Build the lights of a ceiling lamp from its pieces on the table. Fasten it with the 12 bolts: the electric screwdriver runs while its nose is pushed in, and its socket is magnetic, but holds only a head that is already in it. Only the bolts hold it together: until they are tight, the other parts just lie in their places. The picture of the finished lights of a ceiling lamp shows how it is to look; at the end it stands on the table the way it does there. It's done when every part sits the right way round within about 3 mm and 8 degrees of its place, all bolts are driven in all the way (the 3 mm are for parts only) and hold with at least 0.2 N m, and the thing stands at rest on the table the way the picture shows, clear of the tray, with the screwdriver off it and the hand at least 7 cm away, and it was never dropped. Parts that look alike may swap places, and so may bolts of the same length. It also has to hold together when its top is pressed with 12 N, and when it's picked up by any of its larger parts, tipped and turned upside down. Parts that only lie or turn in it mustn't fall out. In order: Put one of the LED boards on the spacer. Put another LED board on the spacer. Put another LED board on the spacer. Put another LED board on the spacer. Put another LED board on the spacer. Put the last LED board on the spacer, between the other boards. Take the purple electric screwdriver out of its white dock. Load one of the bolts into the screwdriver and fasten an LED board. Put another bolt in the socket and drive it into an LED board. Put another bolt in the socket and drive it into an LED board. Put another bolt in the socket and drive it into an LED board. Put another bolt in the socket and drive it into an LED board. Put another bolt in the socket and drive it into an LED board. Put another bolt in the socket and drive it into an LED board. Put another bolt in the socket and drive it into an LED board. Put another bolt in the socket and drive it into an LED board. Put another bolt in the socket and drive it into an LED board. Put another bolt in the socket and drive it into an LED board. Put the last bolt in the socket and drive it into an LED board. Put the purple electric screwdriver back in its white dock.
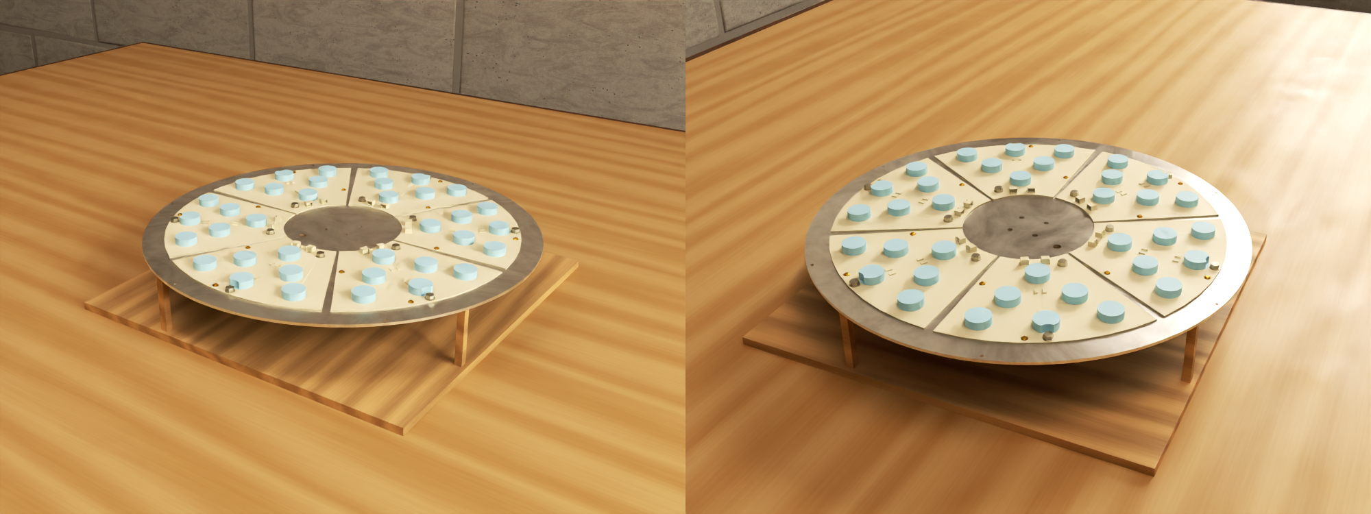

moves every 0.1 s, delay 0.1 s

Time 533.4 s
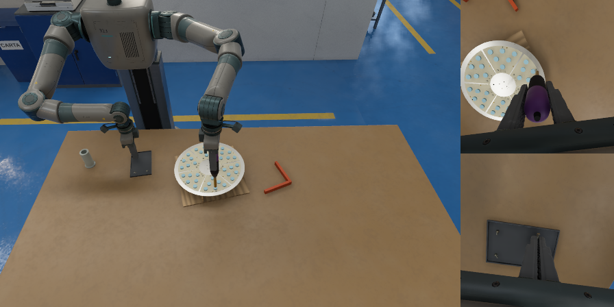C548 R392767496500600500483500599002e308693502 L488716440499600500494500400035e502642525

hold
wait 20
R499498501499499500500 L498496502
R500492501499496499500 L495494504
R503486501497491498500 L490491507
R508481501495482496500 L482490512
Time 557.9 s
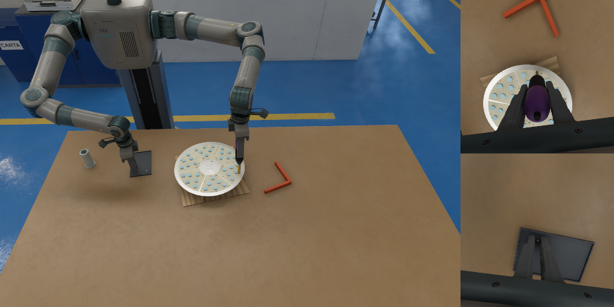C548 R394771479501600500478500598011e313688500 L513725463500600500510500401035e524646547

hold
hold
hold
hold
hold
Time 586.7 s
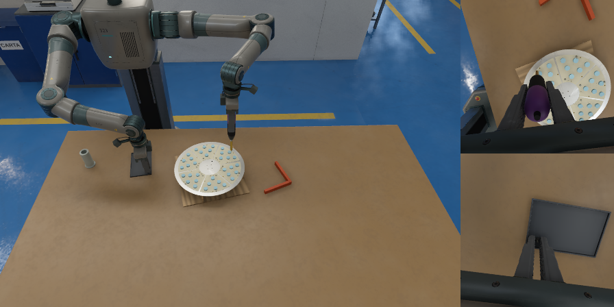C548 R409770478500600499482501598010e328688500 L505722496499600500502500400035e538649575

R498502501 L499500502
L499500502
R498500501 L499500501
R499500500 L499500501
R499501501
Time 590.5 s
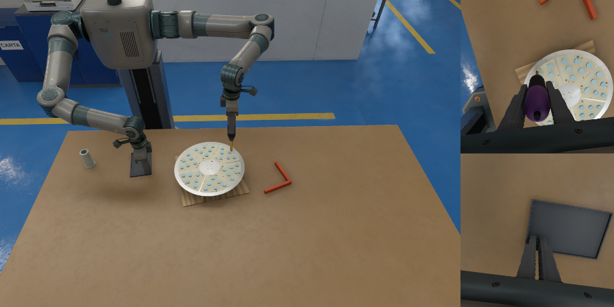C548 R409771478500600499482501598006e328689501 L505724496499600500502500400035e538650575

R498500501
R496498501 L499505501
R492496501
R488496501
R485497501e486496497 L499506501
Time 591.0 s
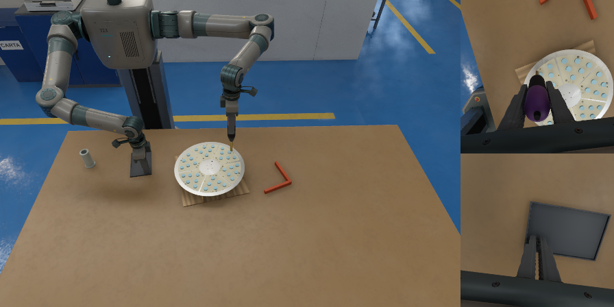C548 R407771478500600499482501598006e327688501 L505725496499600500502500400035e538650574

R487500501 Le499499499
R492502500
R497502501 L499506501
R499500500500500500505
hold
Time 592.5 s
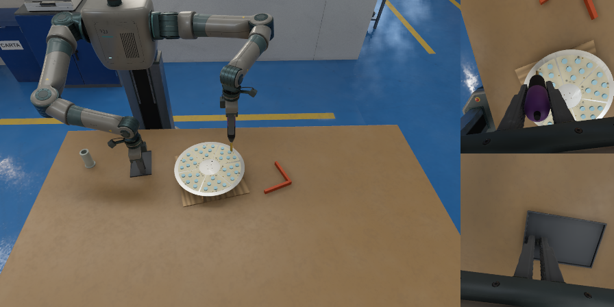C548 R403771478500600499482501598011e323688500 L505725496500600500502500400035e537649574

hold
hold
hold
hold
L499500501
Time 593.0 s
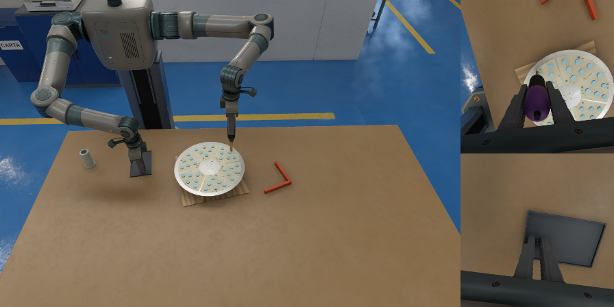C548 R403771478500600499482501598011e323688500 L505725496499600500503500400035e537649574

L499482502
L499463503
L497463503
L496475502
hold
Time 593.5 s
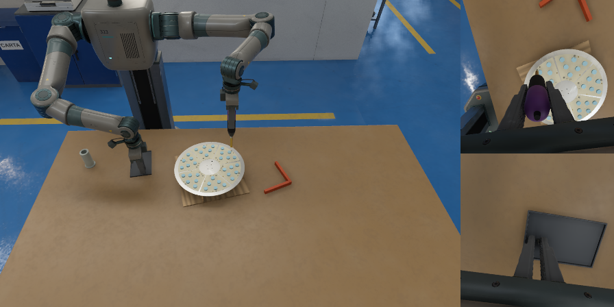C548 R404771478500600499482501598011e322688500 L505716496499600500502500400035e538648575

hold
R499500501
hold
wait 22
R501499502500494500500
R504498504500486500500
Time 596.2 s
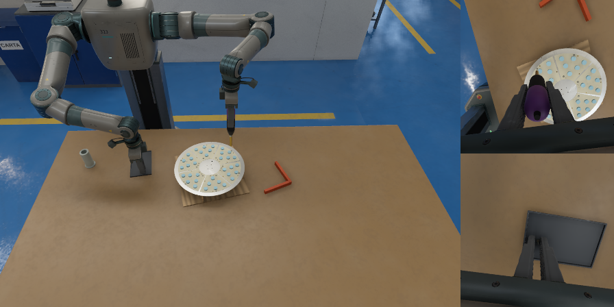C548 R403771478500600499482501598011e322688500 L504715496499600500502500400035e538647575

R507497506500481500500
R507497506500482499500
R505498504500487499500
L498497501
R500500501
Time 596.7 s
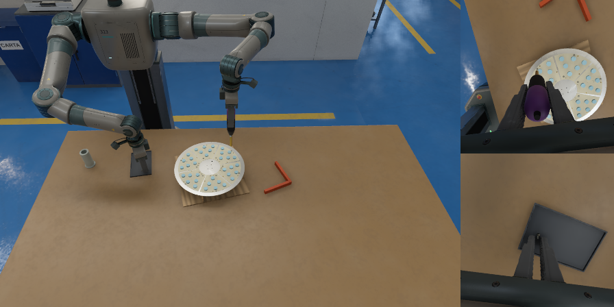C548 R406771480501600500460501592011e324687500 L504715496499600500502500400035e538647575

R499501501
hold
hold
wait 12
R499500501500500500497
hold
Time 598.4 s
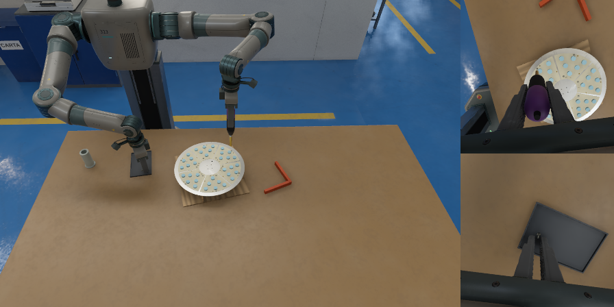C548 R406771480501600500459501591011e324688500 L504715496499600500502500400035e538647575

R499500500500500500497
hold
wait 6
R499499501
R499498501
R498495501
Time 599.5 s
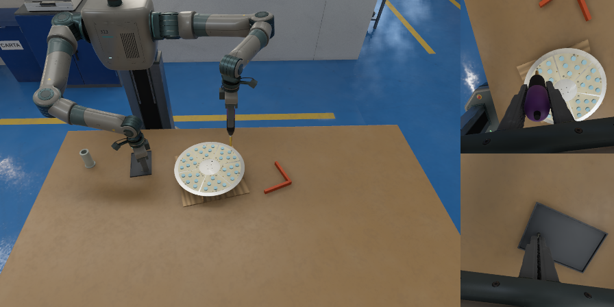C548 R406771480500600500459500591002e325688500 L504715496499600500502500400035e538647575

R498492501
R499490501
R499490501
R499491501
hold
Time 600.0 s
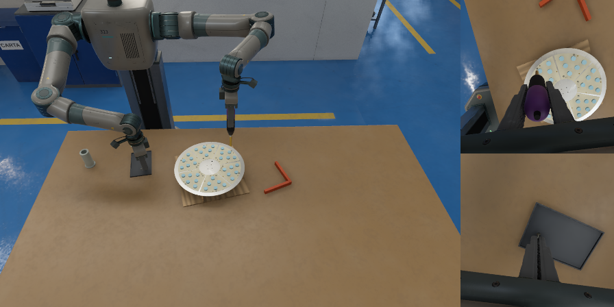C548 R406768480501600500459500591002e324686499 L504715496499600500502500400035e538647575

R499497501
R499498501
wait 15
R499494501498496499500 L494495500
R500487502497491498500 L488492498
R503482504494481496500 L475489494501501500500
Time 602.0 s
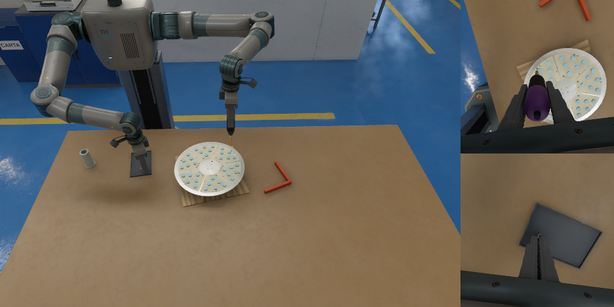C548 R406767480501600499458501591002e324685499 L504715496499600500502500400035e537647575

R506480506491472494500e488486496 L463489491502503502500
R508482508488465493500 L453489486504505504500
R509485509485462494500 L450488482506507507500e479484457
R508487509484461495500 L450488479508510509500
R507489508483461496500 L451488476509511511500
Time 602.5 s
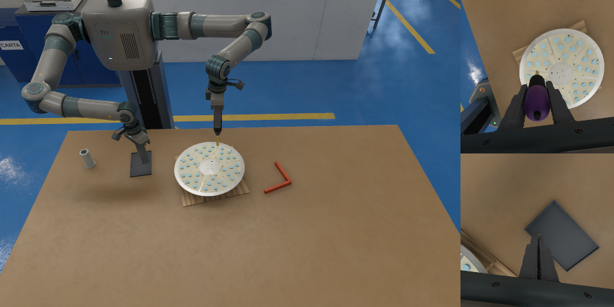C548 R409759482511598487425517564002e318680498 L488711491495600505497505400035e532643563

R507490507482461497500 L452490475510512512500
R507490506481462499500 L453491473510513513500
R508490505479463500500 L453492472509513514500e464501449
R508491504478464502500 L452493473508513515500
R509491503477465503500 L451494473508512515500
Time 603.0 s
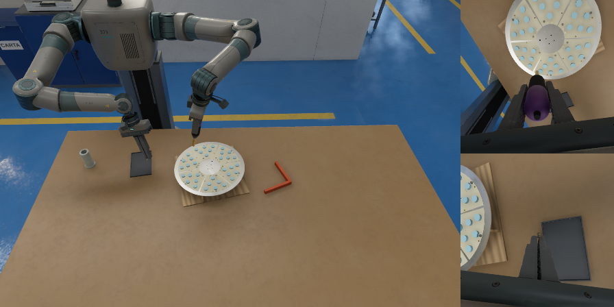C548 R413755484527592471404529505002e312675497 L467708480479595523476518405035e518640541

R510491503476466504500 L449495474507511514500
R512490503475466505500 L450498477506509513500e456514457
R513488503474467506500 L452502482505508511500
R514488504477473506500e513484499 L460508491504506509500
R514487504483481504500 L470513498502504506500
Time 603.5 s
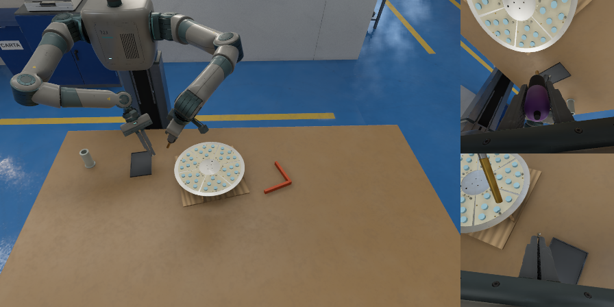C548 R418752484540580456416513447002e313669496 L446707469465585539457522413035e500645523

R510490504490490503500 L481515504501502504500
R505494503 L489513506
L494507506
hold
L498499502
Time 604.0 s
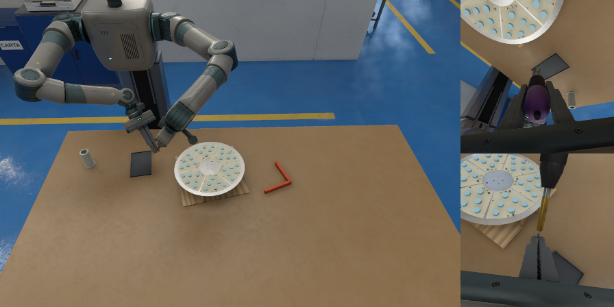C548 R422748485544575451427499432002e318664496 L437713469462582542452521415035e497650519

hold
hold
hold
L499498501
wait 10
R499498501499500500500
R499496502
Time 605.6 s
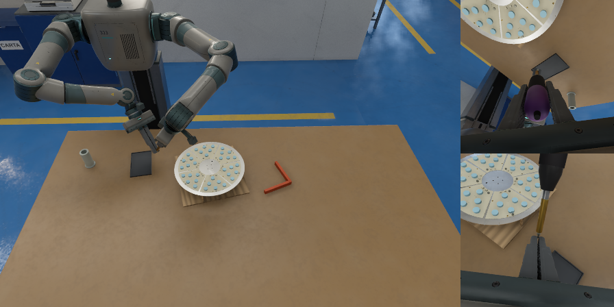C548 R422748485544575451426499432002e318664496 L437714469462582542452521415035e497650519

R499495503498501500500
R499495503
R499495502
hold
hold
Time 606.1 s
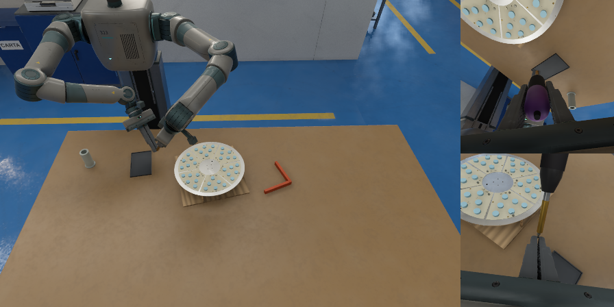C548 R422747486544574449426498433002e319664496 L437714469462582542452521415035e497650519

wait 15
R499498500
R499497500
hold
R499497501
hold
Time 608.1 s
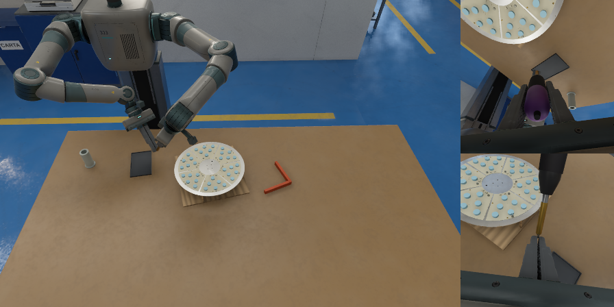C548 R422746485544574449426498433002e318663496 L437714469462582542452521415035e497650519

R500498501
R500498500
R500497500
hold
hold
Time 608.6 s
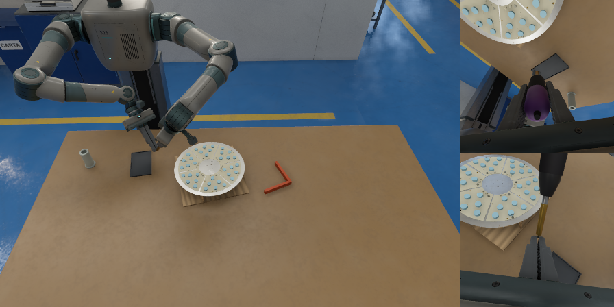C548 R422746485544574449426498433002e319663496 L437714469462582542452521415035e497650519

hold
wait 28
R499499501500500500510
hold
hold
hold
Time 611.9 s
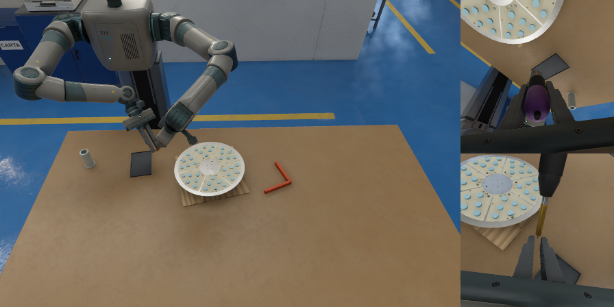C548 R422746485544574449426498433012e319663496 L437714469462582542452521415035e497650519

R496497503 L500496500
R491492508500501500500 L501493499
R479488510502502500528 L504490499
R463488510504503500500 L507489501499500499500e499493500
R449491506507505500500 L511490505498500498500
R437494501509507501500 L514492509497500497500
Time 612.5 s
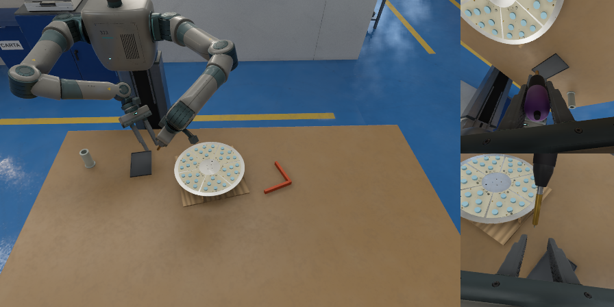C548 R416743488543575450425499434040e313660496 L439712469462583542452521415035e497649519

R432498498511508501500 L518494514496500496500
R431501497512509502500 L521496519494500495500
R430502496514511502500 L522497524493500494500
R429501495514512502500 L521497528492500492500e528488529
R429500494514513503500 L521497530491500491500
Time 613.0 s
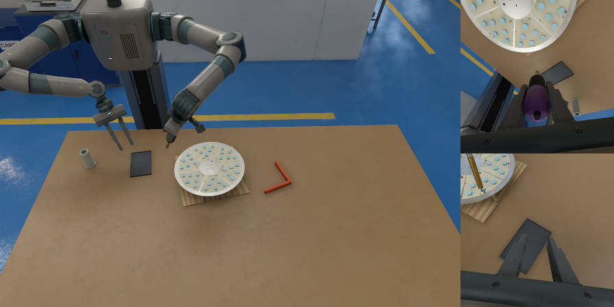C548 R387742487536583458417508445040e286654501 L447710474468588535454517413035e507645528

R430500495515514503500 L520496531490500490500
R430501496515514504500 L520497532490500490500
R430501496515515504500 L520498531490500490500
R430501496514515505500 L520500530490500491500e522495532
R431501495514515505500 L521501531490500491500
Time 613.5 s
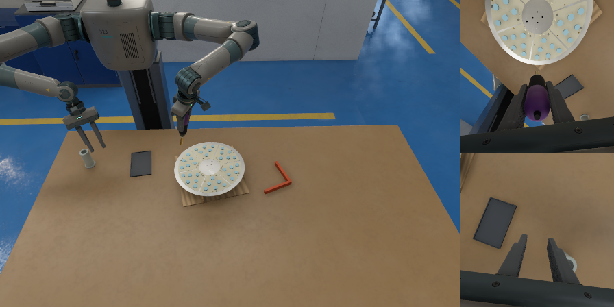C548 R356743485525592471407515466040e262647512 L457710487482596519456510411035e520641543

R432501494513515506500 L522502531490500491500
R432501494512515506500 L523504530491500491500
R431500494511514507500 L522506526493500493500
R430499495511514507500e475496523 L519509523495500494500
R429499494510513507500 L515511518496500496500
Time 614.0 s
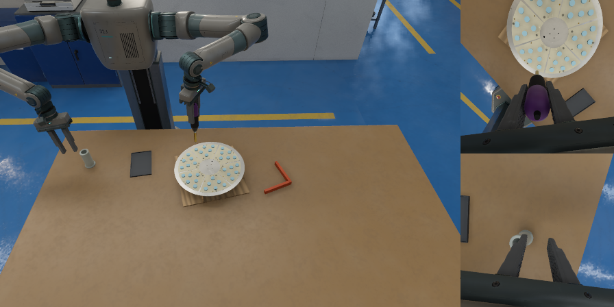C548 R326743483513598486401512491040e246644525 L467713500495600504457501410035e530642558

R429500494509512506500 L511512513e507506513
R430501494507511506500e475512523 L508511508499500499500
R434502495506509505500 L504510505
R445505496504507504500 L501509503
R461505497502504503500 L499506501
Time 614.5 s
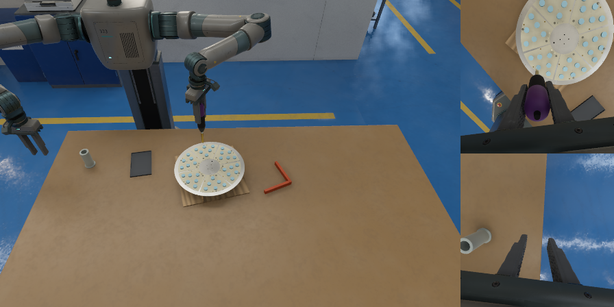C548 R295744481503600498401504510040e234646536 L472718505499600500457500410035e533645565

R477505499 L499503501
hold
R496501500500500501500
hold
hold
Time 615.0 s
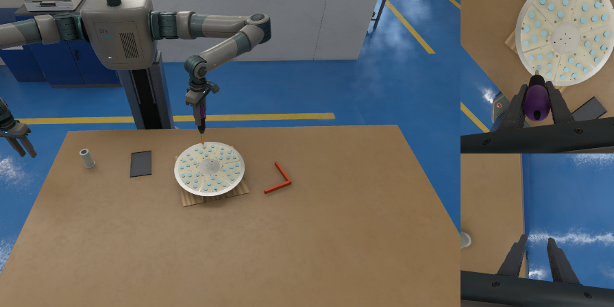C548 R284746480501600500401501513040e231649540 L472721505499600500457500410035e533645564

R500499501
hold
hold
hold
hold
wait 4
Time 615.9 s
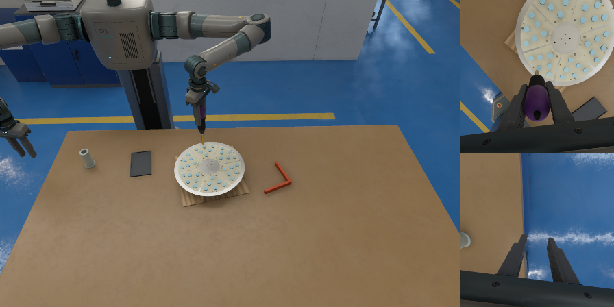C548 R284746480500600500401500513040e231649539 L472721505499600500457500410035e533645564

hold
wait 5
L500499501
L501500502
L501500502
L500500502
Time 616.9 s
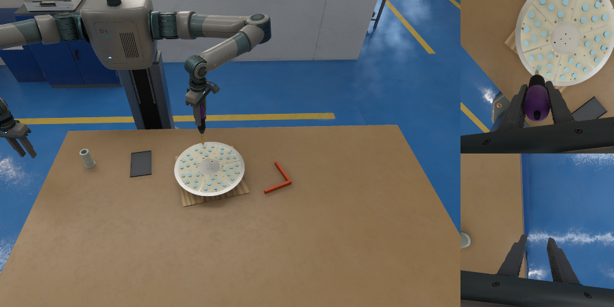C548 R284746480501600500401500513040e231649539 L472721505499600500457500410035e533646564

L500500501
L500500501
L500500501
L500500501
L500500501
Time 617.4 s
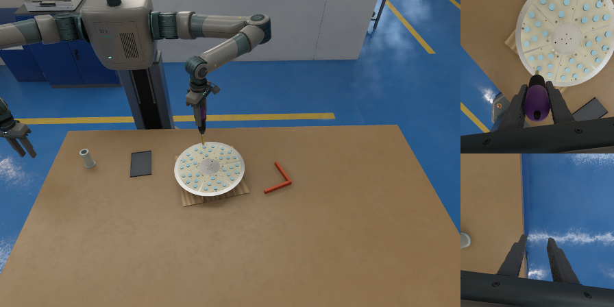C548 R284746480501600500401500513040e231649539 L472722505499600500457500410035e534646565

L499500502
hold
R500499501
L500500501500500500500
hold
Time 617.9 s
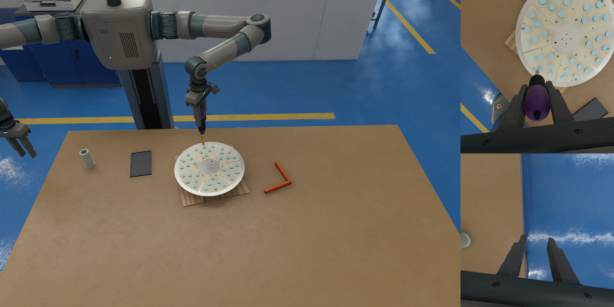C548 R284746480501600500401501513040e231649539 L472722505499600500457500410035e534646565

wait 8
L500500501
hold
hold
hold
hold
hold
hold
hold
L500499501
L501497501
L501496501
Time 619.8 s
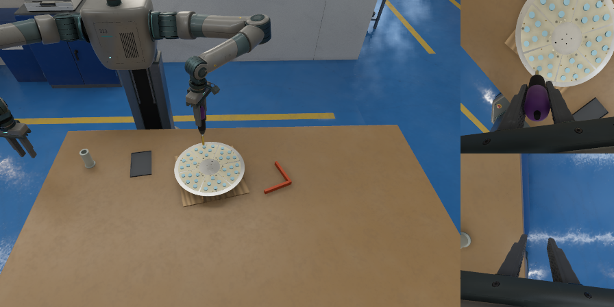C548 R284746480501600500401501513040e231649539 L472722505499600500457500410035e534646565

hold
L500497501
L500498501
L500499501
L500500501
L500501501
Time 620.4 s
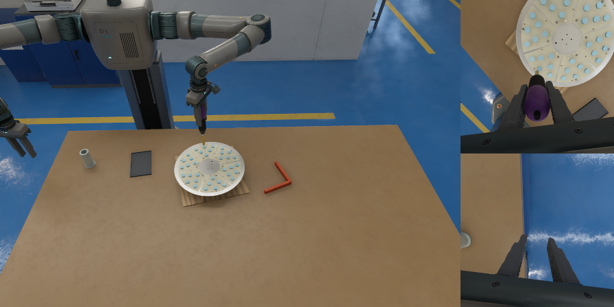C548 R284746480501600500401500513040e231649539 L473722505499600500457500410035e534646565

L500501501
hold
hold
hold
hold
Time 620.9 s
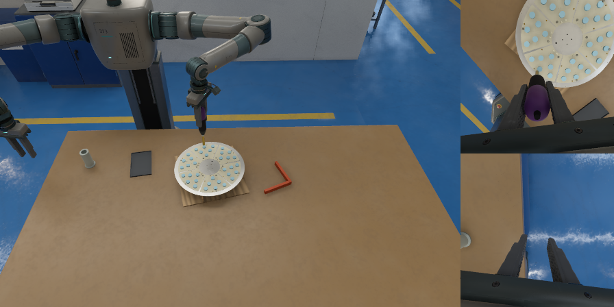C548 R284746480501600500401500513040e231649539 L473723505499600500457500410035e534647565

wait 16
L500500501
L499503500
L499505500
L500506500
L500506500
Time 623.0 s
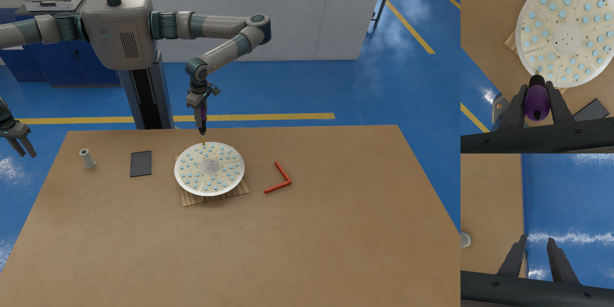C548 R284746480501600500401501513040e231649539 L472724505499600501457500410035e533647564

L501505501499500500500
L501505501
L500505501
L500505501
L500506501
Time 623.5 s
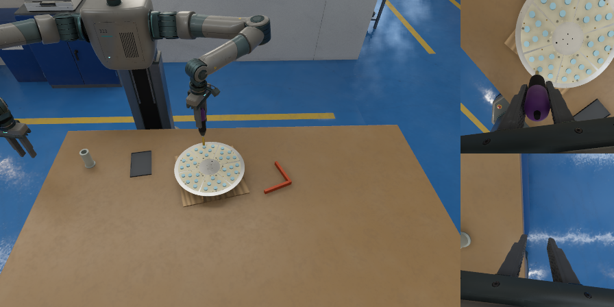C548 R284746480501600500401501513040e231649539 L472724505499600501457500410035e533647564

hold
hold
hold
hold
hold
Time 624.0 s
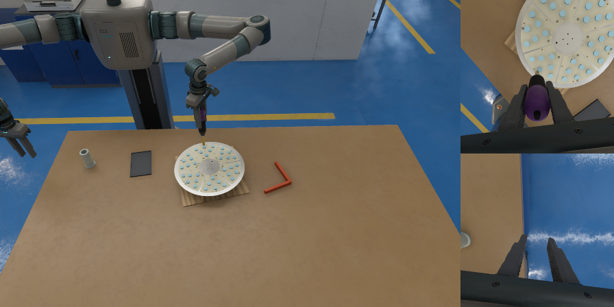C548 R284746480501600500401501513040e231649539 L472725505500600501457500410035e533647564

hold
L501506501
hold
hold
hold
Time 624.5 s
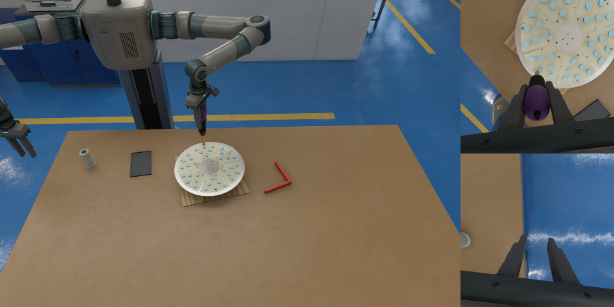C548 R284746480501600500401501513040e231649539 L472725505500600500457500410035e533647564

hold
hold
hold
hold
hold
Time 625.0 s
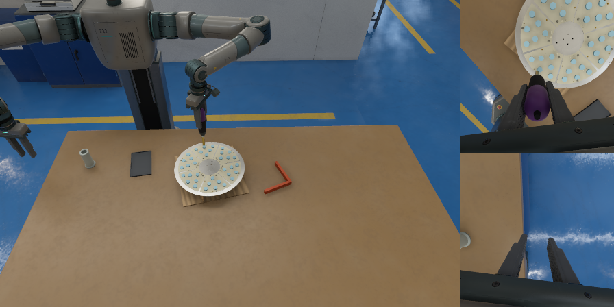C548 R284746480501600500401501513040e231649539 L472725505500600501457500410035e533647564

hold
hold
hold
L501492501
L501471501
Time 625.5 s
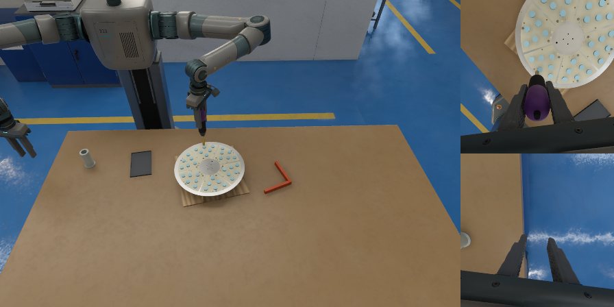C548 R284746480501600500401501513040e231649539 L472725505499600500457500410035e533647564

L500462502e499486504
L498469502
L496485503
L497495502
hold
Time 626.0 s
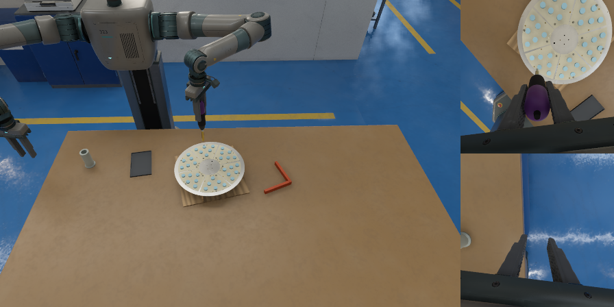C548 R284746480501600500401501513040e231649540 L472715506499600500457499410035e533644565

hold
hold
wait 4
L500498501
hold
hold
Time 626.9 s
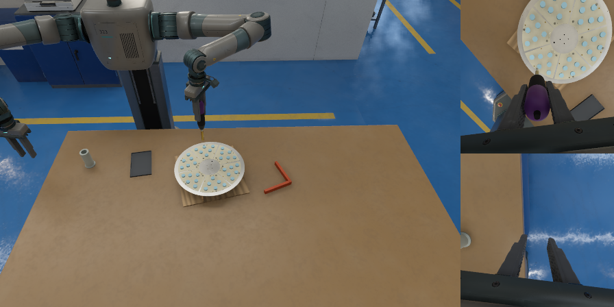C548 R284746480501600500401500513040e231649540 L472715506499600500457500410035e533644565

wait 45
L498497501
L492495500
L483492499
L467491497500499500500
L453491495500498500500e478483462
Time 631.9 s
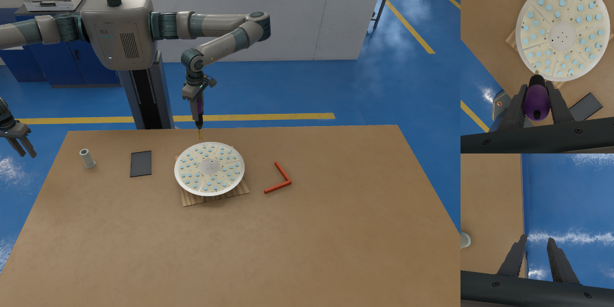C548 R284746480500600500401500513040e231649540 L468714505499600500457500410035e532643563

L442492493500496500500
L437492492500494500500e464478450
L435492490500492500500
L436491489500491500500
L435492490500491501500e452482452
